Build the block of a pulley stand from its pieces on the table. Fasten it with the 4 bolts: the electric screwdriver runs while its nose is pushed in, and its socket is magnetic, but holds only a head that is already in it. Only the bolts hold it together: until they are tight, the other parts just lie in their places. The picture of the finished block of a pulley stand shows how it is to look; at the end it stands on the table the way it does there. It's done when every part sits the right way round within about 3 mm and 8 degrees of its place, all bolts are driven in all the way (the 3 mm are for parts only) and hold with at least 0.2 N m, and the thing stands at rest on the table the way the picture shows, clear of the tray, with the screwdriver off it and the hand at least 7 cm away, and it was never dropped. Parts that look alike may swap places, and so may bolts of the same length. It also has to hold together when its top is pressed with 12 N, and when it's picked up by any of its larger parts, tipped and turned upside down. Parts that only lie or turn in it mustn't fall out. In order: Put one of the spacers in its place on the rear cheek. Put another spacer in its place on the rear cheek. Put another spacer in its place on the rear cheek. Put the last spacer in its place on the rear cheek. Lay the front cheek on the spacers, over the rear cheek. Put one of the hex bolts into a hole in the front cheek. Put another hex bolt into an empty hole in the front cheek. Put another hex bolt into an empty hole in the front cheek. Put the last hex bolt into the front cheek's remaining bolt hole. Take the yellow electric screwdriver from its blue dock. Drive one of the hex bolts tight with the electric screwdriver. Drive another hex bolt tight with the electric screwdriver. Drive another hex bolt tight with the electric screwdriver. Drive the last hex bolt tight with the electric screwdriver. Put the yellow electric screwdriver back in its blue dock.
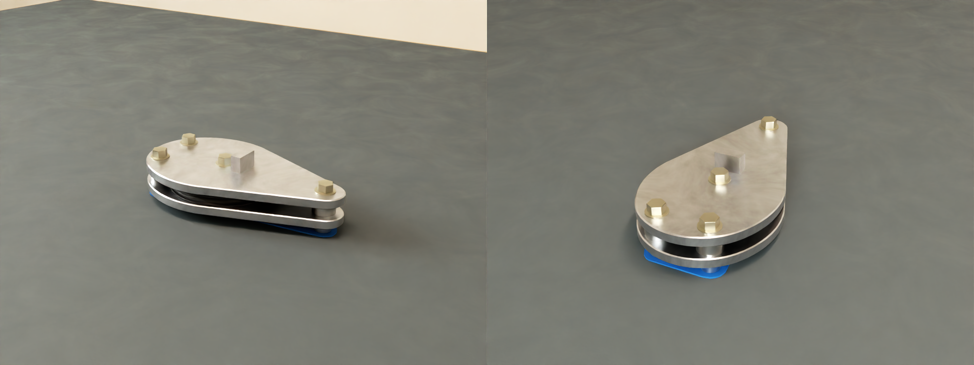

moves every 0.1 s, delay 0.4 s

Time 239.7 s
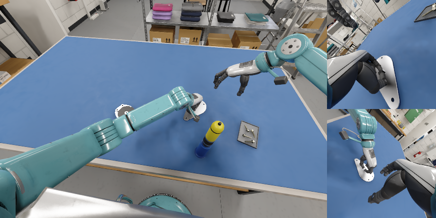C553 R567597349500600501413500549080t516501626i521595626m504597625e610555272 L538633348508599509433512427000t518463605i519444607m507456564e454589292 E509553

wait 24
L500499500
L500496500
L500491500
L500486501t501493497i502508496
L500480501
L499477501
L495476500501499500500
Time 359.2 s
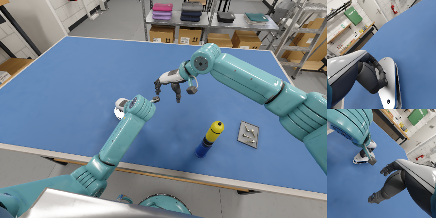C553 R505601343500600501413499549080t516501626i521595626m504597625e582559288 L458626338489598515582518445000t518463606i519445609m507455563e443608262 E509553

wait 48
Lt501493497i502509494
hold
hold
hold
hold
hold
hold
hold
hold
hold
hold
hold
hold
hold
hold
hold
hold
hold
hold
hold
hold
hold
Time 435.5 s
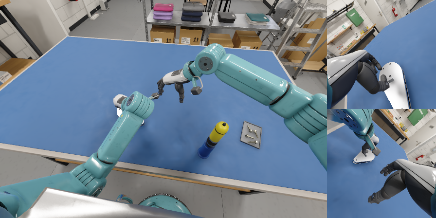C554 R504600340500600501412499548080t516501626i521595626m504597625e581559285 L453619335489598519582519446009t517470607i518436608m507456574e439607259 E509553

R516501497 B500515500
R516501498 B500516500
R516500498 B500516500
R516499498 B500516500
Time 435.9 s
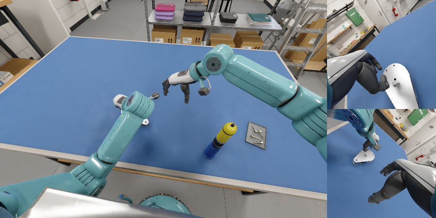C554 R511602341500600501413499549080t516501626i521595626m504597625e586562284 L455621337489598519581519445009t517470607i518436608m507456574e439610262 E509553

R517500498 B500516500
R516500498 B500515500
R514500498 B499514500
R514500498 B499513500
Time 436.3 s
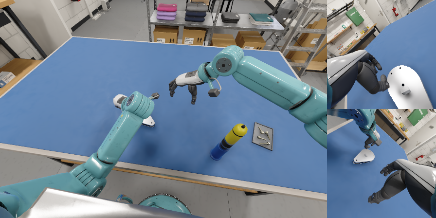C553 R518603343500600501412499548080t516501626i521595626m504597625e592561285 L455621340489598519582519446009t517470607i518436608m507456574e440610264 E509553

R514500498 B500513500
R512500498 B500512500
R510501499 B500510500
R509500498 B500508500
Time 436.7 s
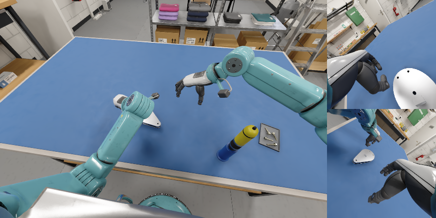C553 R527601340500600501413499549080t516501626i521595626m504597625e599560279 L458620338489598519581519445009t517470607i518436608m507456574e443609262 E509553

R508500499 B500507500
R505500499 B500505500
R503500500 B500503500
hold
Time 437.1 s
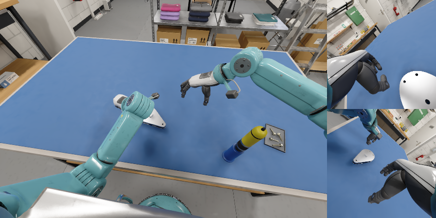C553 R533603341500600501413499549080t516501626i521595626m504597625e603561278 L458622340490598519581519445009t517470607i518436608m507456574e443610265 E509553

hold
hold
hold
hold
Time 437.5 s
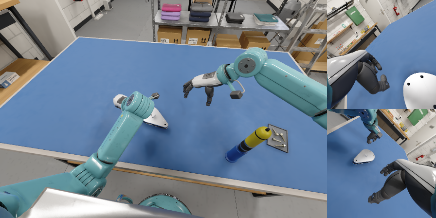C553 R533604336500600501413499549080t516501626i521595626m504597625e603563273 L457623336489598519582519445009t517470607i518436608m507456574e442611260 E509553

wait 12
R503500499t500508500i500495500m500497500 L500497500
R509501498500499500500t500519500i500488501m500493500 L500492500
R520504496500498500500t500519499i500488500m500493500 L500487501
R533506492500498500500t501522497i500485499m500490500 L499484501500501500500
R544509489500497500500t501515496i500488497m500489499 L497486502499506501500
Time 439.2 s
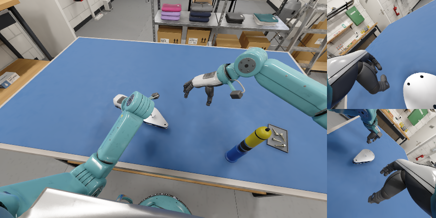C553 R534604337500600501413499549080t516501626i521595626m504597625e603562274 L457623336489598519582519445009t517470607i518436608m507456574e441611260 E509553

R549510486500496500500t501523493i500479495m500480498 L496490503499513501500
R551511486499496500500t501514495i500485496m500484498 L495495504498519501500
R553511487499496500500t501514495i499486497m500486498 L493498504498524502500
R554511488500496500500t500505499i500493499m500491499 L492498505498527502500e465499495
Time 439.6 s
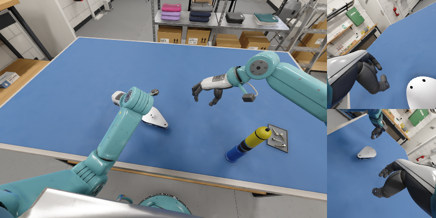C553 R544606334500600501411499546041t516525624i521577626m504586625e608563269 L456617336490598519581519444009t517470607i518436608m507456574e442610262 E509553

R554510487500496500500t500508498i500492499m500492499 L491498506497527502500
R553510487500495500500t501508497i500492498m500493499e513494480 L492498506497527501500
R553510488499495500500t501510496i499491497m500493499 L492499507498527501500
R553510489499496499500t501507498i499492498 L492498507498527501500
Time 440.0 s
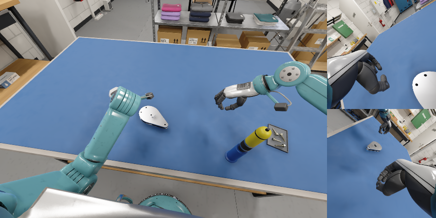C553 R566610329499600501409499541003t517544618i520558621m504567623e617563258 L454615338493598519560519423009t517470607i518436608m507456574e434611262 E509553

R552511488500496499500t500504500i500494499m500498501 L491498507497527502500
R552511488500496500500t499485506i501506503m500506504 L492498507497527502500
R552511488500496500500t499484505 L492499506498527501500
R550510489500496499500t499487504 L492499506498527501500
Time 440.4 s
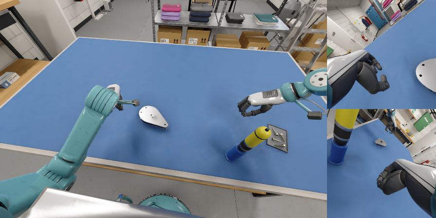C553 R588614323499600500406499535000t517547618i520556622m504557622e623562249 L451615340497598517526517405009t517470607i518436608m507456574e420609260 E509553

R547508489499496499500 L492499506497527501500
R538506492499497499500i500501500 L492498507497527501500
R525504495500498499500 L492498507497526501500
R513503498 L492498507497526502500
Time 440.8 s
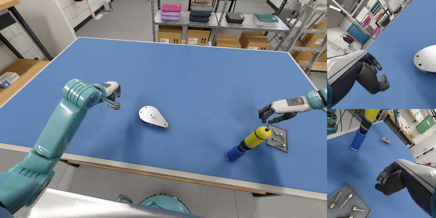C553 R610619318499600501405499530012t515534623i521561625m504562625e624562246 L448614343500599514487514402009t517470607i518436608m507456574e406603261 E509553

L492498507497527502500
R501500500 L493498507497527501500
L493498507498527501500
L493498506498527501500
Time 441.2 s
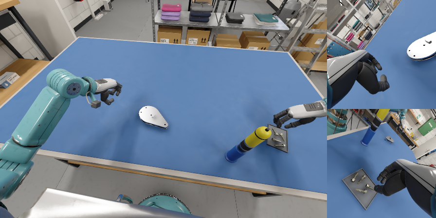C553 R623621315499600500403499526016t515531624i521562625m504563626e623562248 L444613345502600509450509414009t517470607i518436608m507456574e395595264 E509553

L493498507497527502500
L493498507497526502500
L493498506498525502500
L495498504498520501500
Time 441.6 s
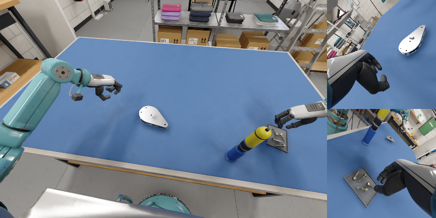C553 R624621315500600500403500526016t515531624i521562625m504563626e623562249 L441612348502600505421505439009t517470607i518436608m507456574e391587271 E509553

L497499503499513501500
L498500502499507501500
L499500500
hold
